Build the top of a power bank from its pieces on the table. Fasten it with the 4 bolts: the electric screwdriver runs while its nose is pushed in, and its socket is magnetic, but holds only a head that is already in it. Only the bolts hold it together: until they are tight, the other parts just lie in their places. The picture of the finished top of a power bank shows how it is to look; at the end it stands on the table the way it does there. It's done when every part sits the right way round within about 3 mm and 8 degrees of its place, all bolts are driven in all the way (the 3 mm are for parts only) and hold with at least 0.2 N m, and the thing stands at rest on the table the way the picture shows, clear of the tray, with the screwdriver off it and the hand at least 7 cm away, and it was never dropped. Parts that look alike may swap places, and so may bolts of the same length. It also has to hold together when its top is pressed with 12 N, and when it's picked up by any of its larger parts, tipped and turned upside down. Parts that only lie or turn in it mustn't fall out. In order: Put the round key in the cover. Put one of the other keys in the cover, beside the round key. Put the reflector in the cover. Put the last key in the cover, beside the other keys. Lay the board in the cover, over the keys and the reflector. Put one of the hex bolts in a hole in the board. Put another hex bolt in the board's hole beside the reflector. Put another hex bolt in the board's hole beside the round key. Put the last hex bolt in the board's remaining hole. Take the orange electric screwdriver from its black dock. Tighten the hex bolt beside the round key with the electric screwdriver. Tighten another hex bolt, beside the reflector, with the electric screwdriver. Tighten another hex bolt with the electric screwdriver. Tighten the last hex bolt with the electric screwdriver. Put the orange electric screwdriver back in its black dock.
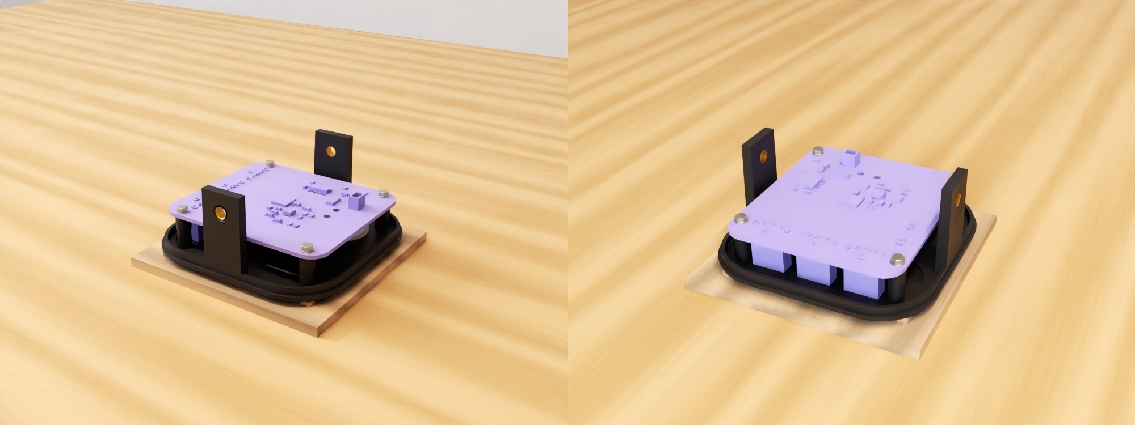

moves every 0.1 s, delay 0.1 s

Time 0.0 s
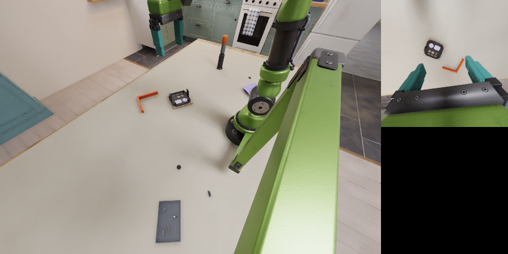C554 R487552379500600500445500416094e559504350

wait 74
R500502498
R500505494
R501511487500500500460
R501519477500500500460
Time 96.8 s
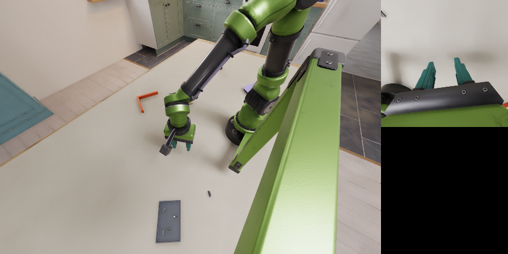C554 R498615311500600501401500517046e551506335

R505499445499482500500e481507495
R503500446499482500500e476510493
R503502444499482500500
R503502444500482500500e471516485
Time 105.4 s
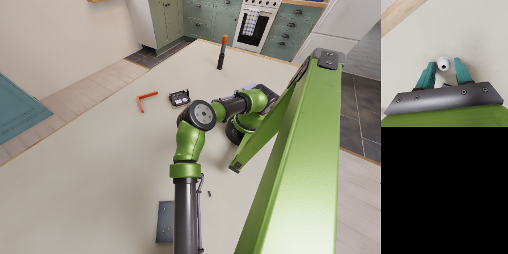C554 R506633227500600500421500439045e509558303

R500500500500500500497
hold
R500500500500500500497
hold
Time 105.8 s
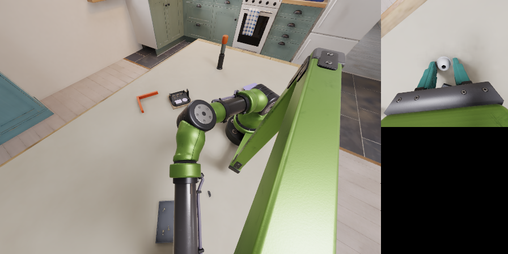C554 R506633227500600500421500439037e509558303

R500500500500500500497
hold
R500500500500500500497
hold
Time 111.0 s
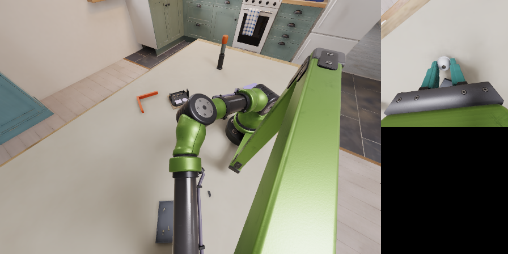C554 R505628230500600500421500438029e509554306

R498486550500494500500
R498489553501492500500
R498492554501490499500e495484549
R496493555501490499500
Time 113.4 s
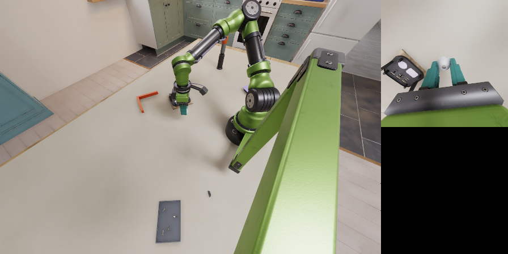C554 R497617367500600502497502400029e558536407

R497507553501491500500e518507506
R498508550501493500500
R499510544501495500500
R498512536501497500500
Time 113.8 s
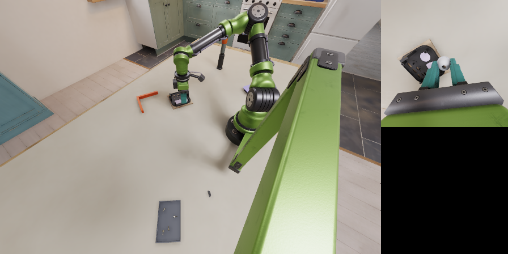C554 R496619389500600502511502401029e566539410

R498515527
R499517515e500513507
R500516506500500500500
R500512502
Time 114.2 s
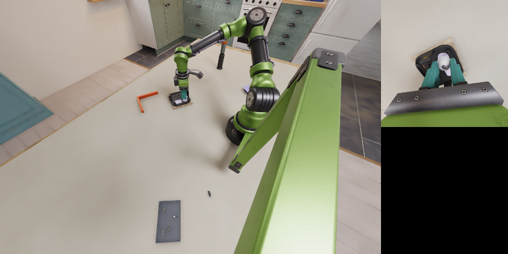C554 R495626401500600503514503401029e568543413

R500508501
R500505500
hold
hold
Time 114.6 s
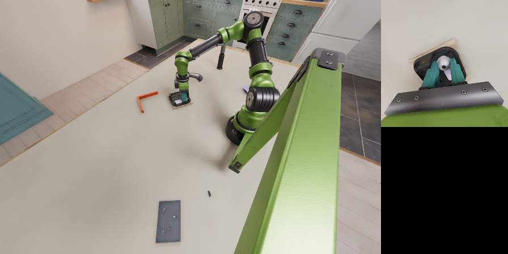C554 R495630401500600503514503401029e567545414

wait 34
R500500500500500501500
R500500500499500504500
R500500499499500507500e514499500
R500501499499500507500e512494497
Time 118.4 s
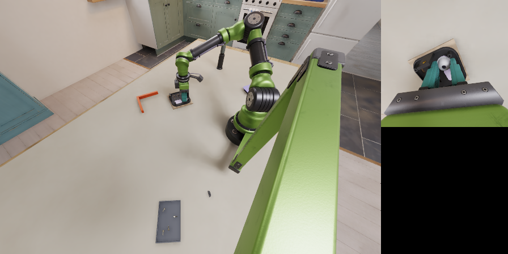C554 R495630401498600502513503401029e568546414

R500502500499500505500e508492496
R501502501500500503500e503492496
hold
R501501500500500498500e493492495
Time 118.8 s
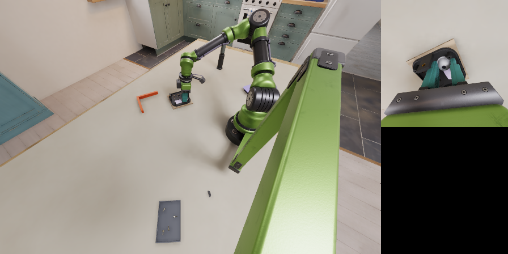C554 R496630401490599501513503401029e572543413

R501501500500500495500
R501501500501499494500e483490494
R501501500501500494500
R500501500501500495500
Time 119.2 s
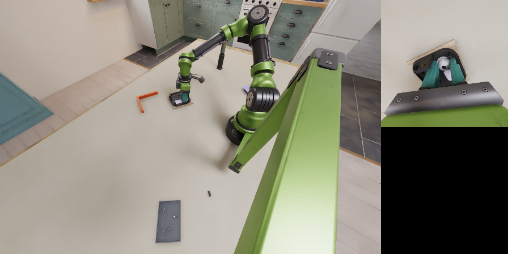C554 R496631401495600502514503401029e568539411

hold
R500501500500500499500
hold
hold
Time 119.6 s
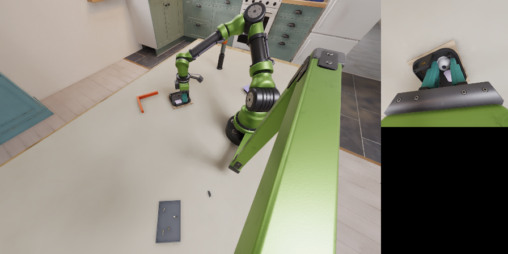C554 R496631401500600503514503401029e565538410

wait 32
R500501500500500500505
hold
hold
hold
hold
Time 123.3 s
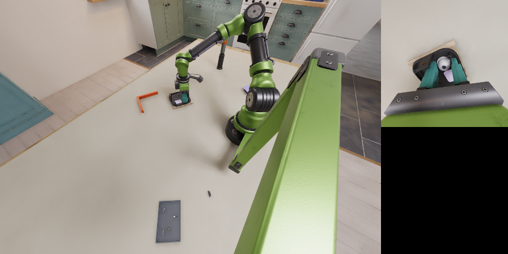C554 R496631401500600503514503401034e564538410

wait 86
R500495500
R501488500e502488492
R499480497e500478485
R497473491500500500496
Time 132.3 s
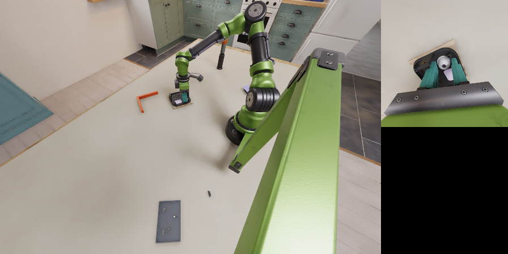C554 R496629401500600503514503401034e565536409

R493470478
R490470465
R489473456500499500506
R490477453499498500500e488488487
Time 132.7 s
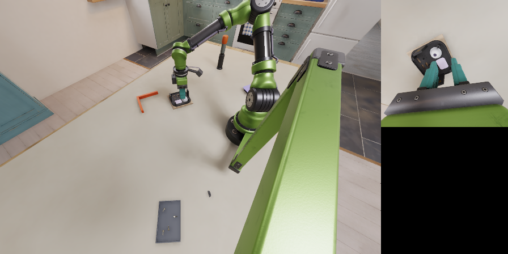C554 R493616392500600503514503401030e564527401

R491481450
R493483448499499500500
R496485447e484492486
R498486446499499500500
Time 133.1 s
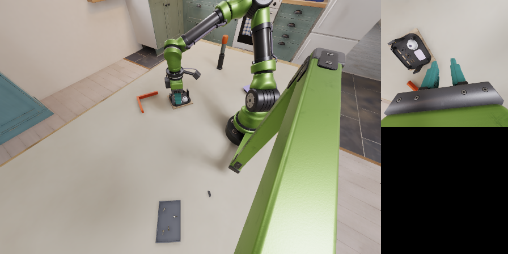C554 R490607371500600503516502401030e558522394

R501489446499498500500
R504493446
R507496446499499500500e482495485
R510498446499499500500
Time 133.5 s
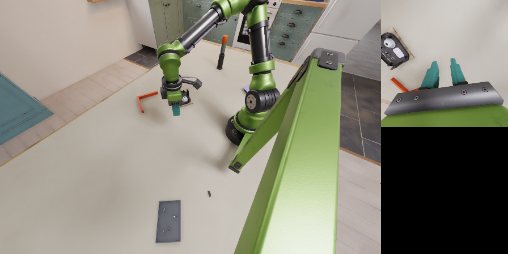C554 R490603348500600502518502402030e551518387

R512500447499498500500
R513501448
R516503449499499500500e480498479
R518506449499499500500
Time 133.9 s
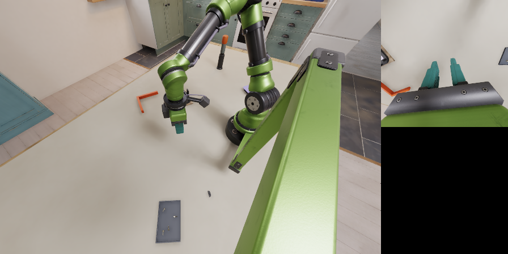C554 R496602325500600502520502402030e543516378

R521509450
R523513452499499500500
R525515454498498500500e479503472
R526517455
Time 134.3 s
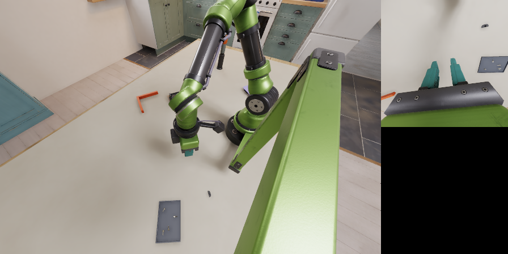C554 R505606304500600502521501402030e534515366

R527518458499499500500
R528519461499499500500e481507466
R526520467
R523520473
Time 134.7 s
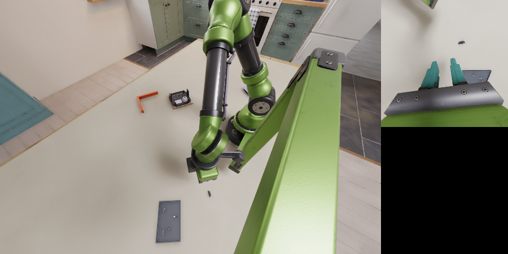C554 R517614286500600501523501403030e526517352

R519519479
R515516485499499500500
R509512491
R504509496
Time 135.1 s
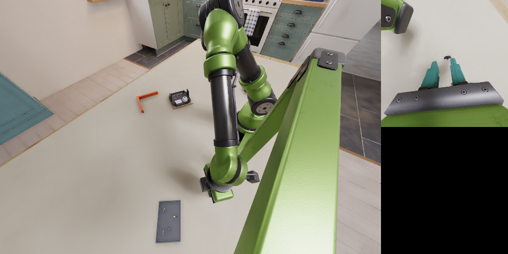C554 R525622276500600500523500403030e521520340

R502505498
hold
hold
R499500500
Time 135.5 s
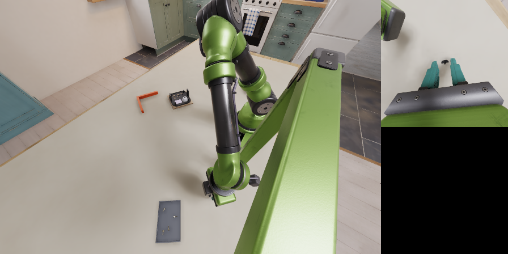C554 R527624275500600500524500403030e521521338

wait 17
R500501500500500500503
R500505500
R500509500
R501512501500501500500
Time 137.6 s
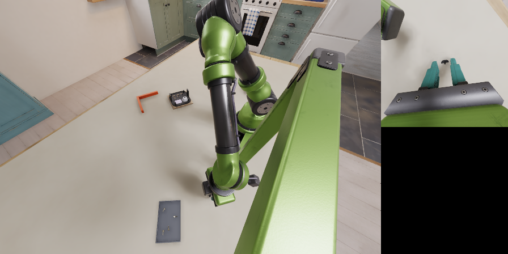C554 R526625275500600500524500403030e520522338

R501514501500501500503
R500512501500500500494
R500509500500500500500
R500506500e495505499
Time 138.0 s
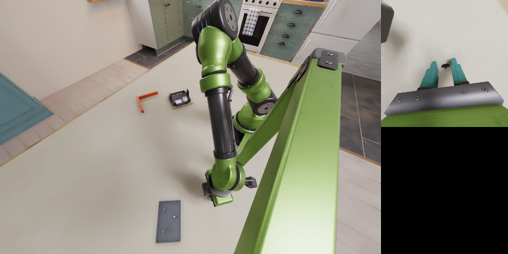C554 R527631275500600500523500403033e518524335

R500503500500500500504
R500502500
R500502500
hold
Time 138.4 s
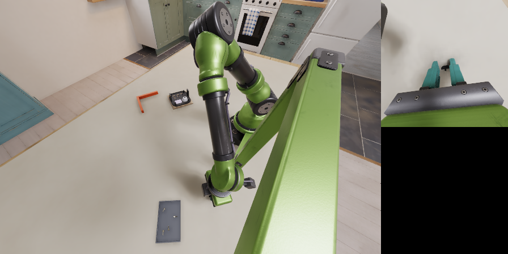C554 R527632276500600500523500403027e517525335

hold
R500500500
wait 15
R500500500500500500473
hold
hold
hold
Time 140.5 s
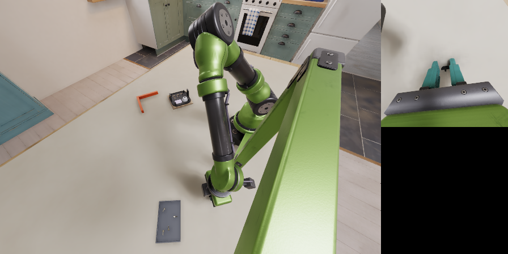C554 R527633276500600500523500403023e517526334

hold
hold
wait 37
R500498500
R500493500
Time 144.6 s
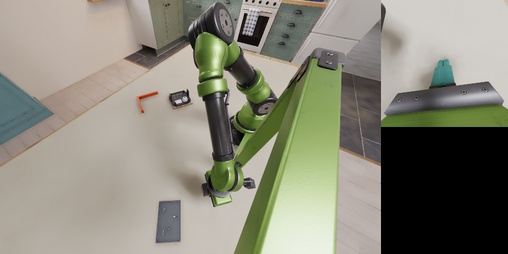C554 R527633276500600500523500403002e517526334

R497487501
R489480507500499500500
R479477514500497500500
R470479523500493500500
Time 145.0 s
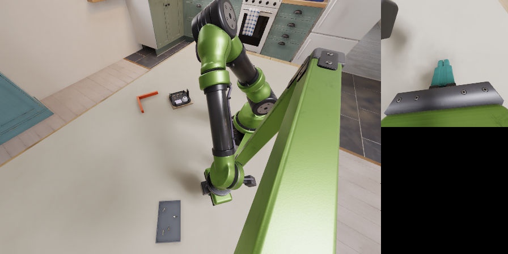C554 R525627277500600500523500403002e519523338

R465483530500489500500e505497536
R463487534500485500500
R463489536501482500500
R465490538501481500500
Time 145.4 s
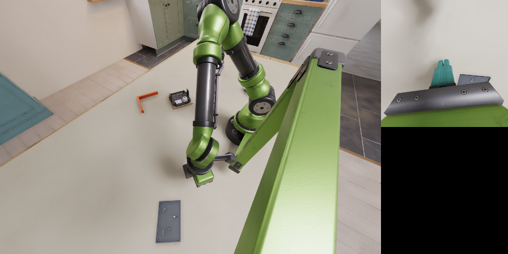C554 R510620288500600499538499407002e522521353

R467491540500481500500e507504533
R469492543500481500500
R471492544501481500500
R472493545501481500500
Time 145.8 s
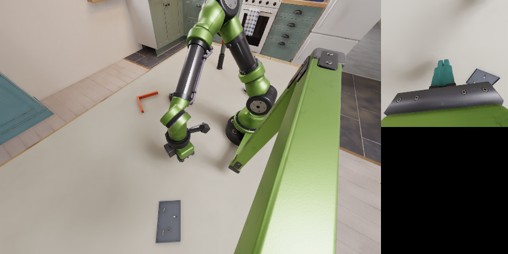C554 R494615308501600499564499424002e526522371

R474495546501481500500e510507528
R476496547500481500500
R480496547500480500500
R484496548501480501500
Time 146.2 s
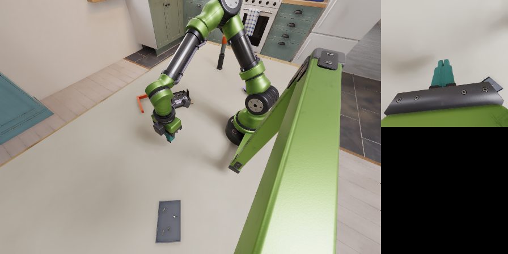C554 R484613325501600499581499441002e530524380

R487495550501481501500
R489496551501481500500
R490497552500481500500e515507520
R493498553500481500500
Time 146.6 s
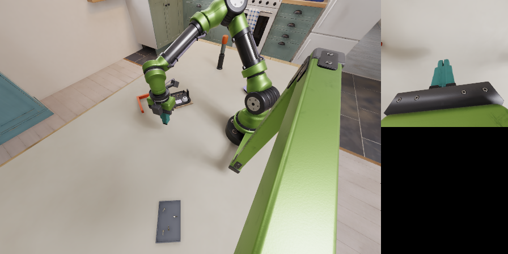C554 R478611346500600500594500467002e537526389

R496499554501481500500
R499500554501481500500e517507517
R502501553501481500500
R505504553501481500500
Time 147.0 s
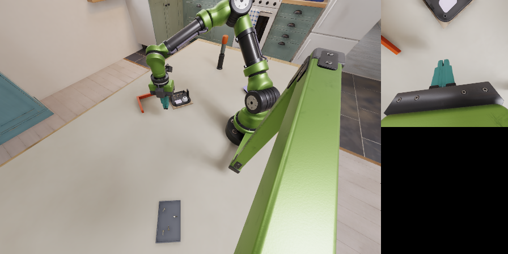C554 R476611369500600500600500494002e544529397

R507506553500480500500
R509508552500481500500e517511515
R511511549501482500500
R514514547501485500500
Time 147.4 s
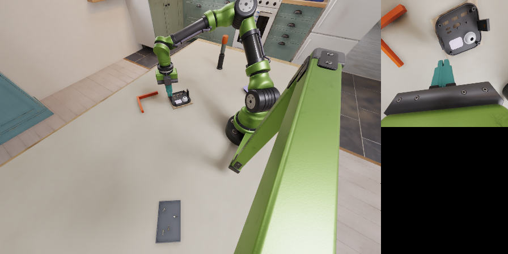C554 R478613392500600500598500522002e552533403

R514517542500489500500
R512521533500494500500e510514512
R508523521500497500500
R503521510
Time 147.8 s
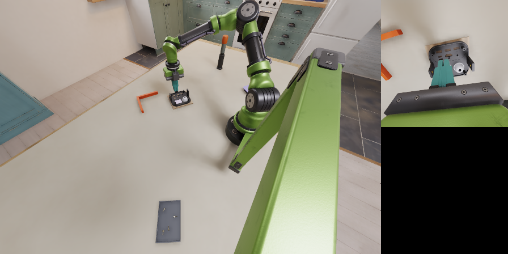C554 R484620410500600500592500538002e557538408

R501518503
R500513499
R500508499
R500505500
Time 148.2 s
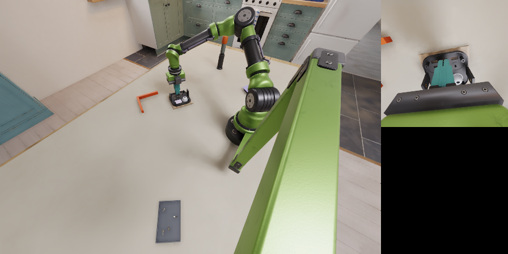C554 R485628412500600500592500539002e557542411

R500503500
hold
hold
hold
hold
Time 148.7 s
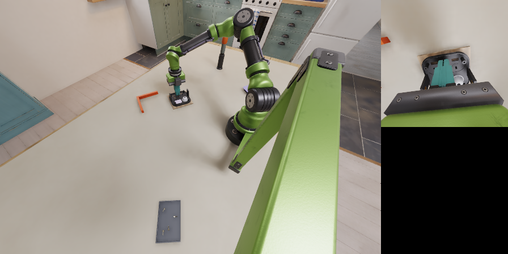C554 R485629412500600500592500539002e557542411

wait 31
R501500500
R501501499
R501501499
R500502499
R500502500
hold
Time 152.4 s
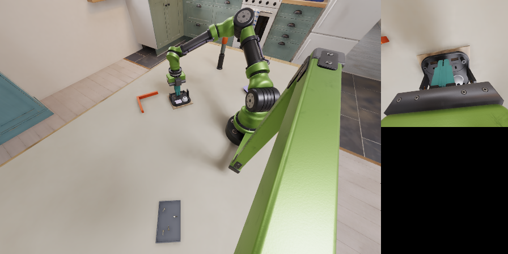C554 R485630412500600500592500539002e557542411

R500501501
hold
hold
hold
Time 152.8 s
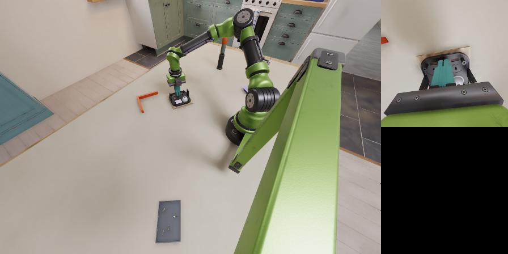C554 R485630412500600500592500539002e557543411

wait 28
R500501500
R500502500500500500514
R500502500500500500509
hold
hold
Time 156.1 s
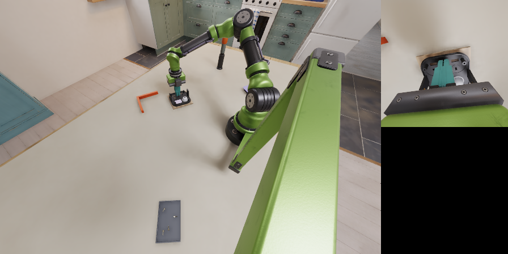C554 R485631412500600500592500539006e557543411

R500500500
hold
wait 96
R500498500
R500492500
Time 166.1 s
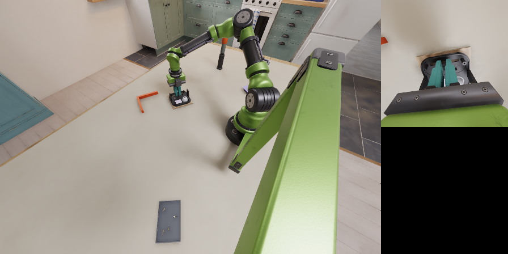C554 R485631412500600500592500539011e557543411

R502484501500501500500e506494498
R507475500500502500500
R515471499500507500520
R525474500500515500500
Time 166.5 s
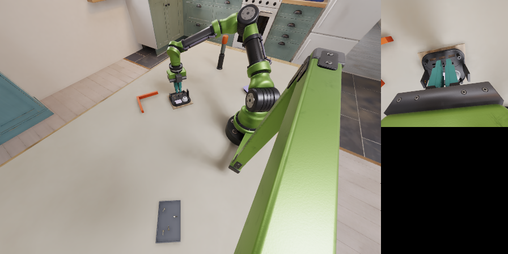C554 R487623412500600500593500537011e559540410

R533479502499522500500e527469479
R535485502499527500500e521462468
R535489501499529500500e509455455
R535491500499530500500e500456447
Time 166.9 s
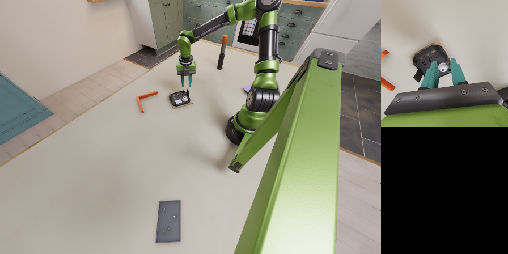C554 R501615413500600499600500503031e570527401

R534491501500531500500e496463447
R533492501500531501500
R534493500499531501500
R535495500499531500500e494484461
